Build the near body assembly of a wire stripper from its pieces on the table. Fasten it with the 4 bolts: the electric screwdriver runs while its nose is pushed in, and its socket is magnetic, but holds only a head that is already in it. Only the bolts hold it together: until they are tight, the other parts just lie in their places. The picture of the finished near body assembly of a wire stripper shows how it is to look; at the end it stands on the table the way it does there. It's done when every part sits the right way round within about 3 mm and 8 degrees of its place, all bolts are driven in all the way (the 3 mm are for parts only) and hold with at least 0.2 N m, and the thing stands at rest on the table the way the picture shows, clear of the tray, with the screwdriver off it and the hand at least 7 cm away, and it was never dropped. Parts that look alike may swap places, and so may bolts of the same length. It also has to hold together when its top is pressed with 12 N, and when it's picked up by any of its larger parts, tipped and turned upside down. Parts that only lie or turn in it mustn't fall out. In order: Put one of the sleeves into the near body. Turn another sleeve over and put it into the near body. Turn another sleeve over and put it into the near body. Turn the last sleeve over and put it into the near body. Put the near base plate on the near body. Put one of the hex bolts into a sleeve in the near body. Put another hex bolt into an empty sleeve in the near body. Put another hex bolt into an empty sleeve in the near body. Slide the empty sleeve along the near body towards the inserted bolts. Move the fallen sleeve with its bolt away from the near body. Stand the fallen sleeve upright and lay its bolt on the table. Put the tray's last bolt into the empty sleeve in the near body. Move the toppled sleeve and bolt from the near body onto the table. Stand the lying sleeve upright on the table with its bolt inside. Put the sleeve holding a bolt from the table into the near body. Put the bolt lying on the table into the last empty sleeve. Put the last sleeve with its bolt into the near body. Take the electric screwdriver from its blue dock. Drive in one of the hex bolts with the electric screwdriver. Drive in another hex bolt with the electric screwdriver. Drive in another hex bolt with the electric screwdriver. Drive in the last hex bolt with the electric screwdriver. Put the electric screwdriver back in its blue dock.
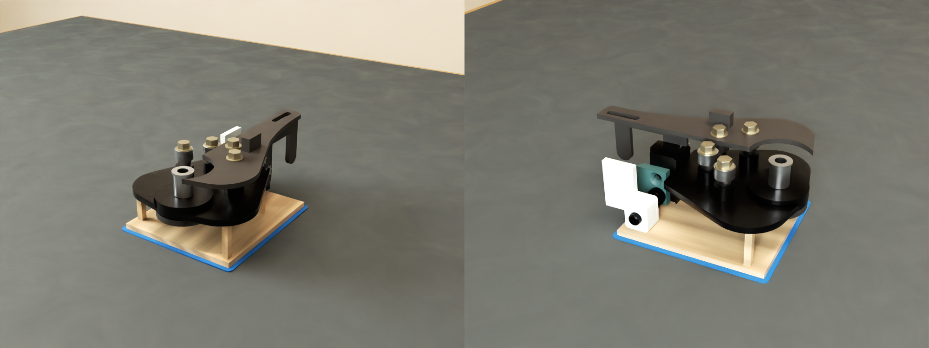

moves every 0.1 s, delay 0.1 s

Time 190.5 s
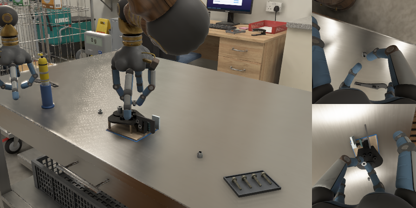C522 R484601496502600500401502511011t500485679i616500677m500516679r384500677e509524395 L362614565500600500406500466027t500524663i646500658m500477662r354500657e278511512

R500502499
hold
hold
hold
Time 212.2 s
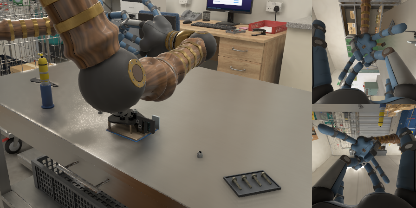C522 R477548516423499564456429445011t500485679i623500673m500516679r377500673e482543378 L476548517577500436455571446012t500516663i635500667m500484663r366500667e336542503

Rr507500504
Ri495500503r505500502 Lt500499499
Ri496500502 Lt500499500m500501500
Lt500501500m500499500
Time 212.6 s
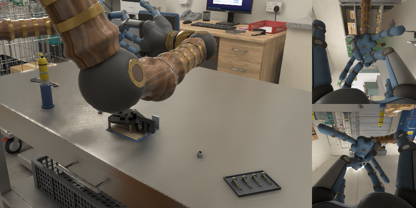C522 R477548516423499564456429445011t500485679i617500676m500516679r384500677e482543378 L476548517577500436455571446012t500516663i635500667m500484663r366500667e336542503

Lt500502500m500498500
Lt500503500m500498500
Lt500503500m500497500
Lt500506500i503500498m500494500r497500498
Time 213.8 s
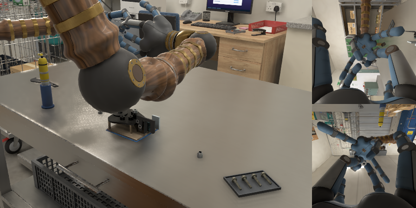C522 R477548516423499564456429445011t500485679i616500677m500516679r384500677e482543378 L476548517577500436455571446029t500525663i639500663m500475663r359500662e336542503

L495500503i503500497
L490500507i503500497r497500497
L482499513
L475498518i506500495e490496505
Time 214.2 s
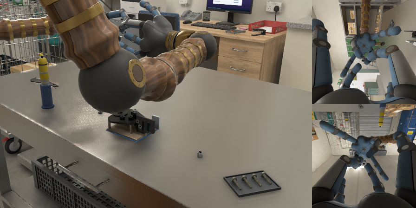C522 R477548516423499564456429445011t500485679i616500677m500516679r384500677e482543378 L472549520577500436455571446029t500525663i637500665m500475663r355500658e334542502

L472498521
L475498520i506500495
L486499512i505500496
Li505500496
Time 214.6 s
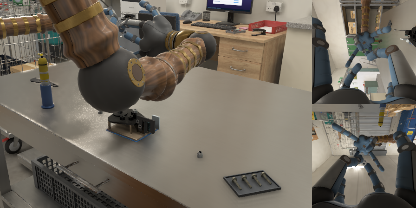C522 R477548516423499564456429445011t500485679i616500677m500516679r384500677e482543378 L462548528577500436455571445029t500525663i640500663m500475663r354500657e330541504

Li505500496
Li504500496
R499499499 L499499499
Li503500497
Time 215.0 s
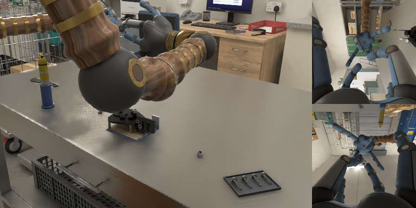C522 R477548516423499564456429445011t500485679i616500677m500516679r384500677e482543378 L462548528577500436455571446029t500525663i643500660m500475663r354500657e330541504

hold
Li503500497
Li504500496
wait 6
R500503497499496496500 L498504499503502501500
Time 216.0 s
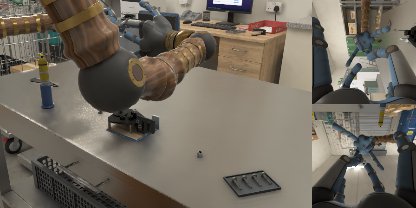C522 R477548516423499564456429445011t500485679i616500677m500516679r384500677e482543378 L462548528577500436455571446029t500525663i643500661m500475663r354500657e330541504

R500508494498491491500 L497511499508504504500e497491518
R501510493497488488500 L498514500511504506500
R501510493497487488500 L498514500512505506500
R501509493497486487500 L497514499512505506500
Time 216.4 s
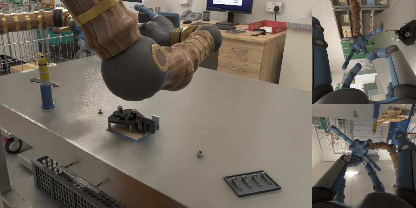C522 R477553513415513550454434440011t500485679i616500677m500516679r384500677e495537382 L461554528572515432446574459029t500525663i643500661m500475663r354500657e329537511

R501510494496487487500 L496515498512505506500
R500510494497487487500e530476518 L496514498512505506500
R499510493497487487500 L496513499512505506500
R500510493497487487500 L496513499512505506500e500487519
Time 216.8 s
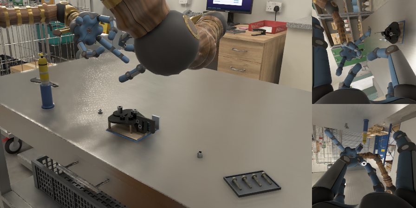C522 R477558510411532532455440433011t500485679i616500677m500516679r384500677e507527389 L460562528565533431437574477029t500525663i643500661m500475663r354500657e328533517

R500510494496487488500 L496513499512505506500
R500510494496487487500 L496512498512505506500
R499510493497487487500 L497513497512505506500
R500510493497487487500 L498513497512505506500
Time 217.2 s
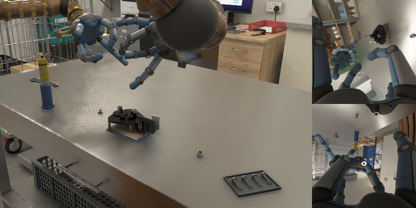C522 R478564507414550512458445428011t500485679i616500677m500516679r384500677e514519396 L458569528556551434429571495029t500525663i643500661m500475663r354500657e327528523

R500510493497487487500e515478522 L498514497512505506500
R500510494497487487500 L498514497512505506500
R500511494497487487500 L497515498512505506500
R499510494500487488500 L496515499512505506500e506488515
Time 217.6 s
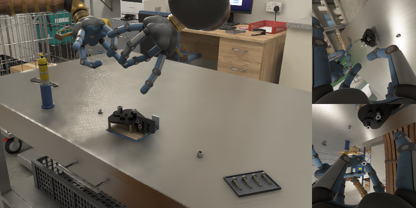C522 R478569504425566494463450422011t500485679i616500677m500516679r384500677e519511405 L457576527545566440423563512029t500525663i643500661m500475663r354500657e329524528

R499509493503487488500 L496514499512505506500
R500509493506487489500 L496514498512505506500
R500510492507487489500 L497514497512505506500
R499510492507487489500 L497514498512505506500
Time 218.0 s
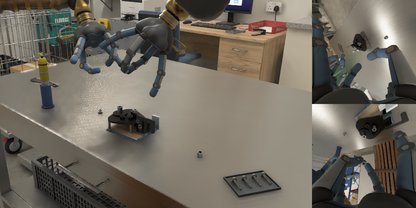C522 R479575501439578486472462412011t500485679i616500677m500516679r384500677e521508407 L455583527534580450420552529029t500525663i643500661m500475663r354500657e331520533

R499510493507487489500e505493501 L497515498512505506500t500499500i503500497m500501500
R499510493508487489500 L497516498512505506500
R499511493508487490500 L498515498512505506500
R499511492507488490500 L498514497512505506500i503500497
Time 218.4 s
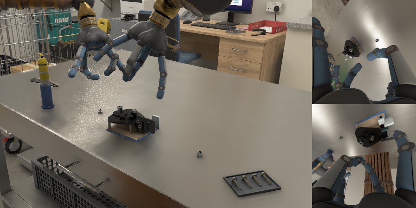C522 R479580498455588485486476404011t500485679i616500677m500516679r384500677e523506405 L454591527523590463418539543028t500524663i642500661m500476663r354500657e335517537

R499511491507488489500 L496514497513505506500
R499511491508487489500 L496514497512505506500e515491508
R499512491507487489500 L497515498512505506500i503500497
R499512493507487490500 L497515499512505506500
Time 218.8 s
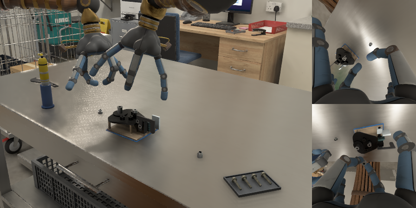C522 R480586495473596488502488401011t500485679i616500677m500516679r384500677e525505403 L452598527512597479419522555027t500524663i641500662m500476663r354500657e340514540

R499512493507487490500 L497516497512505505500i503500497
R499511494508488489500 L497516497512505505500i503500497
R500511494508488489500 L498515498512504506500i503500497
R500514495506490492500 L499516499509503505500i503500497
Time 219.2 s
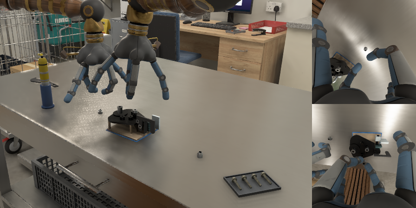C522 R481591493490599496520498402011t500485679i616500677m500516679r384500677e526504400 L451605527502600495422505563027t500524663i638500664m500476663r354500657e348513541

R500518496503493495500 L500518499505502502500i504500496
R499520496502497497500 L499518499
R498520497 L498515500501500500500i506500495
R498514498500500500500 L498509499
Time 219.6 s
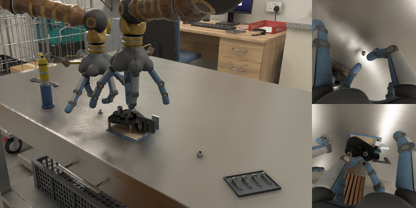C522 R481600492495600499526500404011t500485679i616500677m500516679r384500677e525506399 L451613528500600500423500564027t500524663i637500665m500476663r354500657e351514539

hold
L499500499i505500496
Li505500496
Li505500496
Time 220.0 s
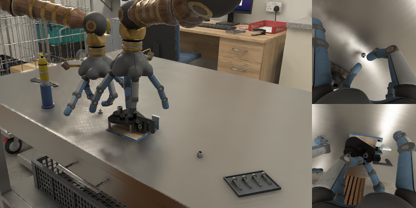C522 R481602491495600499526500404011t500485679i616500677m500516679r384500677e524507399 L450614527500600500423500564027t500524663i641500662m500476663r354500657e351515539

Li505500496
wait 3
Li502500498
hold
hold
Li503500497
hold
hold
R500501499
R500504498
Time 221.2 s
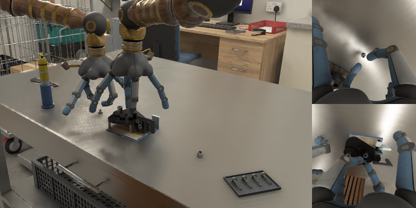C522 R481602492495600499526500404011t500485679i616500677m500516679r384500677e524507399 L450614527500600500423500564027t500524663i644500660m500476663r354500657e351515539

R500507497e500499502
R500507498e502495505
R500504499
Re502497504
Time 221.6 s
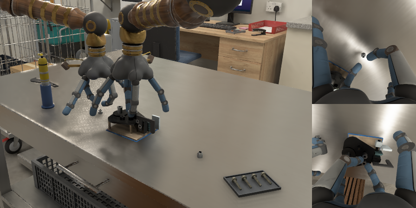C522 R481605491495600499526500404011t500485679i616500677m500516679r384500677e525506400 L450614527500600500423500564027t500524663i644500660m500476663r354500657e351515539

R499500499
hold
hold
hold
R500498500
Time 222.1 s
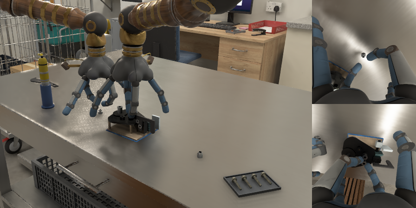C522 R481605491495600499526500404011t500485679i616500677m500516679r384500677e525505400 L450614527500600500423500564027t500524663i644500660m500476663r354500657e351515539

hold
hold
hold
hold
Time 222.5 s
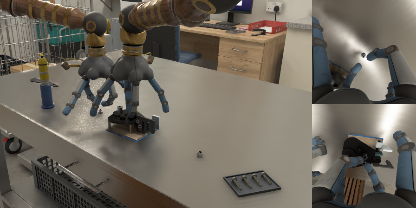C522 R481605491495600499526500404011t500485679i616500677m500516679r384500677e525505400 L450614527500600500423500564027t500524663i644500660m500476663r354500657e351515539

hold
Rt500506497m500491496
Rt500503499m500496498
Rt500499500m500500499
Rm500501500
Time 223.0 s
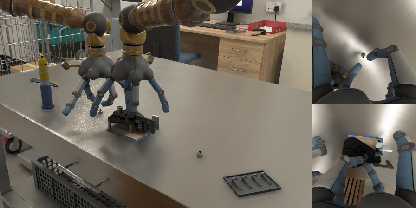C522 R481605491495600499526500404013t500484679i616500677m500516679r384500677e525505400 L450614527500600500423500564027t500524663i644500660m500476663r354500657e351515539

Rt500498500m500502500
Rt500498500m500502500
Rt500496500m500504500
Ri514500492r486500493
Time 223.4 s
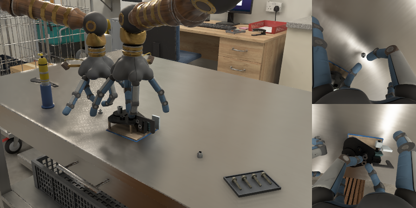C522 R481605491495600499526500404018t500481679i616500677m500519679r384500677e525505400 L450614527500600500423500564027t500524663i644500660m500476663r354500657e351515539

Ri520500489m500503500r483500491
Ri520500488r479500488
Ri517500488r483500488
Ri511500491r487500490
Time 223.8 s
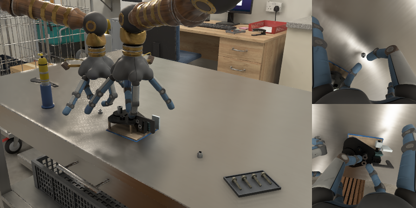C522 R481605491495600499526500404023t500479679i637500664m500521679r361500664e525505400 L450614527500600500423500564027t500524663i644500660m500476663r354500657e351515539

Ri508500494r494500495
Ri504500497
Rr496500496
R499497499
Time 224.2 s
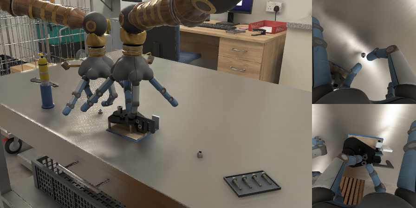C522 R481605491495600499526500404023t500479679i645500658m500522679r356500659e525505400 L450614527500600500423500564027t500524663i644500660m500476663r354500657e351515539

R500494499i501500499r498500498
R500490499
R499486499r497500497
R499484499t500499500m500501500r495500496
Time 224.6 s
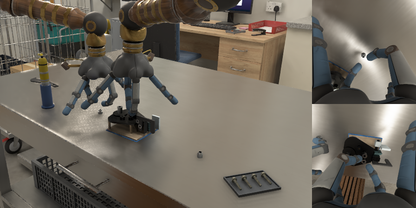C522 R481601491495600499526500404023t500479679i644500659m500522679r357500661e527504400 L450614527500600500423500564027t500524663i644500660m500476663r354500657e351515539

R500485499
R500489499r496500496
Rr499500499
hold
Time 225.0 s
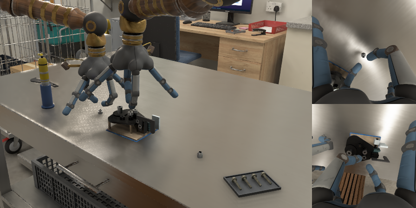C522 R481596491495600499526500404025t500478679i644500659m500522679r354500657e528502400 L450614527500600500423500564027t500524663i644500660m500476663r354500657e351515539

hold
hold
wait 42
L500505499e506499500
L501513499
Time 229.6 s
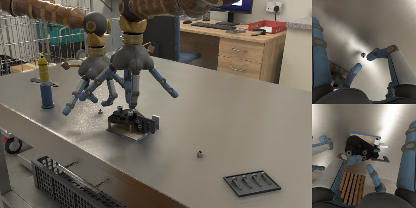C522 R481596491495600499526500404025t500478679i644500659m500522679r354500657e528502400 L450615527500600500423500564027t500524663i644500660m500476663r354500657e351515539

L501517498
L500517498
L499514499
L498512499
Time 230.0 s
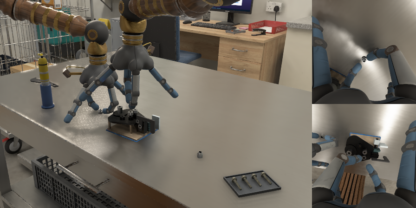C522 R481596491495600499526500404025t500478679i644500659m500522679r354500657e528502400 L451623527500600500423500564027t500524663i644500660m500476663r354500657e353517536

L498507499
L499504499i502500498m500500501
Lt500497501m500504501
hold
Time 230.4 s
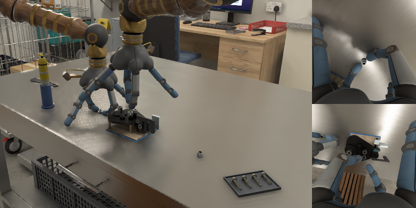C522 R481596491495600499526500404025t500478679i644500659m500522679r354500657e528502400 L451624527500600500423500564025t500522662i643500660m500478662r354500657e353518536

Lt500497501
Lt500497502m500503502
Lt500497502m500503502
Lt500497502m500503502
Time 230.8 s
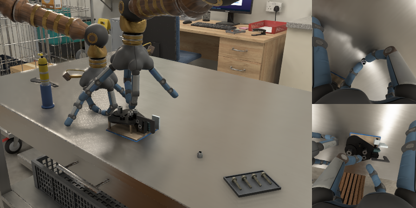C522 R481596491495600499526500404025t500478679i644500659m500522679r354500657e528502400 L451624527500600500423500564015t500517661i643500661m500483662r354500657e353518536

Lt500497501m500503501
Lt500501500m500501500r502500502
Lt500501500i500500499m500501499r506500505
Li499500501r507500506
Li499500501r507500505
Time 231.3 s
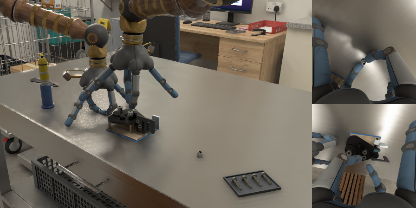C522 R481596491495600499526500404025t500478679i644500659m500522679r354500657e528502400 L451624527500600500423500564013t500517661i641500662m500484661r358500661e353518536

Li499500501m500500501r506500505
Lr506500505
Lr506500505
Li498500502r505500504
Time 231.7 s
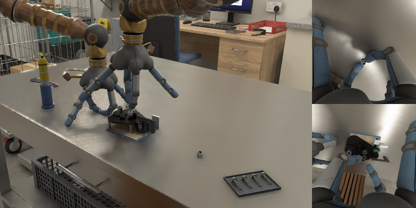C522 R481596491495600499526500404025t500478679i644500659m500522679r354500657e528502400 L451624527500600500423500564013t500517661i642500662m500484661r360500663e353518536

Lr504500503
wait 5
R499499500
R499491500 L498501499
R498479499 L498497499
R497466499 L498493499
